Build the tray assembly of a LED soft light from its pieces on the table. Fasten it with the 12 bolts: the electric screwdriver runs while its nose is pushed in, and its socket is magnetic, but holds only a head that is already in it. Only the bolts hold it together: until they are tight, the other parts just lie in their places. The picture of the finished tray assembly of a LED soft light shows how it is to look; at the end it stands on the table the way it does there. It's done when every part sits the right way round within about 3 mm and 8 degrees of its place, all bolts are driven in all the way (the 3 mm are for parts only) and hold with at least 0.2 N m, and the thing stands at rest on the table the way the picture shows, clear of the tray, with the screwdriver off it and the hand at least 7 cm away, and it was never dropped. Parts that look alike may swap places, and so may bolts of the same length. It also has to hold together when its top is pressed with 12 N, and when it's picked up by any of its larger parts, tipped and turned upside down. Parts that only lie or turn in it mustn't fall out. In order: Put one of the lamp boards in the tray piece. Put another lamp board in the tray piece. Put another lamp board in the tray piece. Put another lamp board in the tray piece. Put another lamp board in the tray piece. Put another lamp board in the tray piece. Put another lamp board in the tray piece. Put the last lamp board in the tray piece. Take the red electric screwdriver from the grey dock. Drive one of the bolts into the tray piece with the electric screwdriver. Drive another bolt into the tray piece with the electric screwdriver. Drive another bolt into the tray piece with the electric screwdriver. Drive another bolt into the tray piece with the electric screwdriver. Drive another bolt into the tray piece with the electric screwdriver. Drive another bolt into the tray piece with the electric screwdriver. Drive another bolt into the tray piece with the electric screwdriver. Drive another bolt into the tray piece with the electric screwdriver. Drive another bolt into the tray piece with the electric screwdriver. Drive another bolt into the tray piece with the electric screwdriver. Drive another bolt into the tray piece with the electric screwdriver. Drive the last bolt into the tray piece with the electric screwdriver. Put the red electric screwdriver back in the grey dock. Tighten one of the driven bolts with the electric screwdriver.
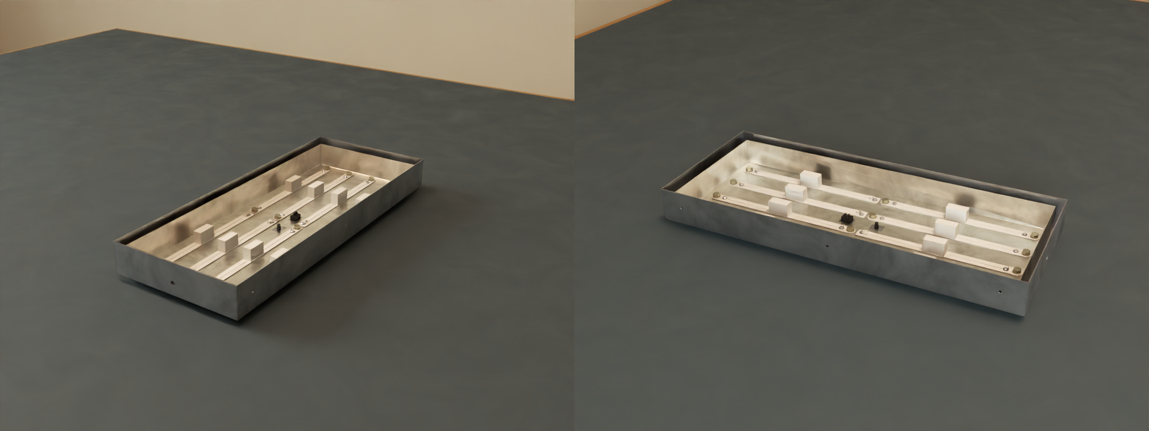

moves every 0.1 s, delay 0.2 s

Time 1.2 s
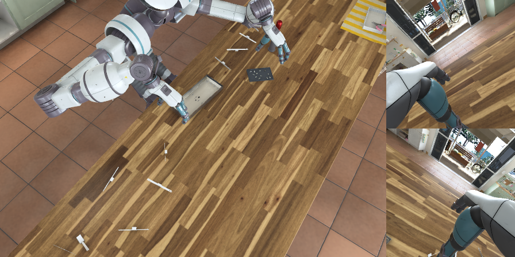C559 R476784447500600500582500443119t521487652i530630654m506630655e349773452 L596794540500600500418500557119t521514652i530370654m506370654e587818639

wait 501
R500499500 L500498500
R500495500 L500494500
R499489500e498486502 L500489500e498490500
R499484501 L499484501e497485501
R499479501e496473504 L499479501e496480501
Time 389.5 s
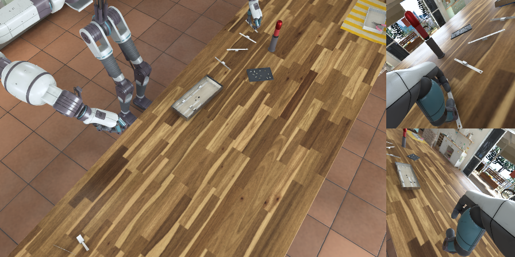C559 R410798428500600500600500492017t525532633i526585635m509555593e288719480 L598868678500600499451500587011t524465633i527422635m508446593e497766745

L500501500t500497499i500503500m500500496
Lm500500496
L500502500t500497499i500502500m500500496
Lt500498500m500500496
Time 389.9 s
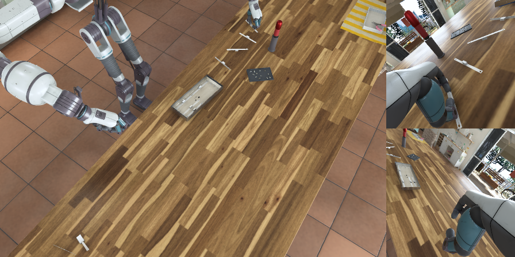C559 R411798428500600500600500492017t525532633i526585635m509555593e288719480 L598869678500600500451500587007t524463632i527425634m508446588e497766745

Li500500501
Lt500499500m500499499
Lm500500502
Lt501500500i500499501m500500503
Lm500500504
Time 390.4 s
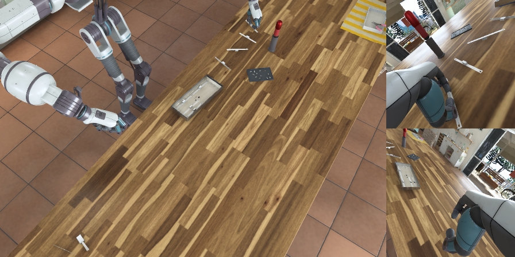C559 R410798428500600500600500492017t525532633i526585635m509555593e288719480 L598868678500600499451500587006t524462633i527426634m508446583e497766745

Lt500499500i500500501m500500503
Lt500497499i500502500m500500501
Lt500496499m500500497
Lt500495499i500503500
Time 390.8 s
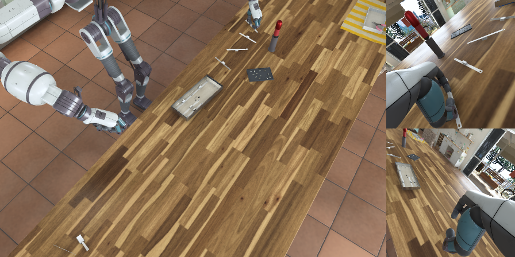C559 R410798428500600500600500492017t525532633i526585635m509555593e288719480 L598868678500600499451500587006t524462633i527426634m508446587e497766745

Lm500500496
Lm500500496
hold
Lm500499497e476550493
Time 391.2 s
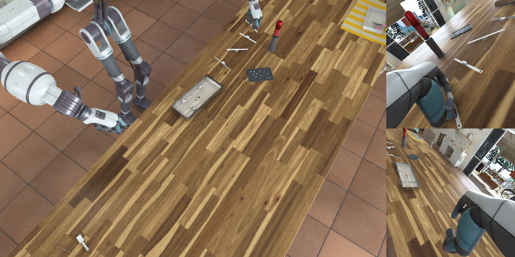C559 R410798428500600500600500492017t525532633i526585635m509555593e288719480 L598868678500600499451500587005t524462633i527427634m508446583e497766745

L500501500m500499498
L498501504501500500500t501495499i501504499m500499498
L499496505
L500489501
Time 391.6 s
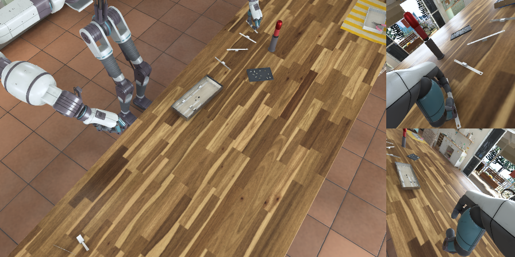C559 R410798428500600500600500492017t525532633i526585635m509555593e288720480 L598868677500600499452501588005t524461633i527427635m508445580e493776743

L500482500
L500475500
L500475500
L501481500
